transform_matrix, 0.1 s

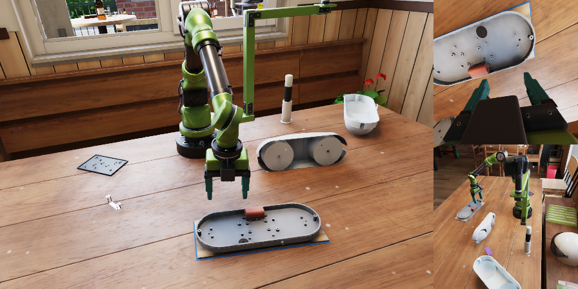R 403 -23 89, -12 1 -99, -29 -96 2, 77. Camera 967 -203 556, -84 24 -49, 30 95 -5
matrix: 0.950 -0.288 -0.118 0.403 -0.289 -0.957 0.013 -0.023 -0.117 0.022 -0.993 0.089; gripper: 0.077

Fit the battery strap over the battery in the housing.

matrix: 0.896 -0.392 -0.207 0.379 -0.391 -0.919 0.047 -0.069 -0.208 0.039 -0.977 0.087
